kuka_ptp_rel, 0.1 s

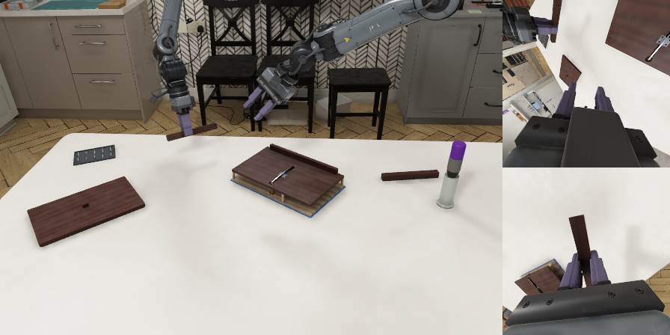R joints 2 42 -59 81 -27 -22 -86, 234 -214 118, 6 30 -95, -15 -94 -31, 19. L joints -29 40 -59 114 25 -24 -116, 154 73 274, 50 -43 -75, -15 81 -57, 38. Torso joints 772. Base. Camera 817 1000 812, -48 -69 -54, -80 59 -5

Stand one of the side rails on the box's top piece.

R: PTP_REL {A1 0.36, A2 -0.06, A3 -0.60, A4 1.33, A5 -0.38, A6 1.48, A7 -1.56}
R: GRIP(0.0)
L: PTP_REL {A1 0.09, A2 -0.45, A3 -0.13, A4 -0.36, A5 0.08, A6 0.02, A7 -0.20}
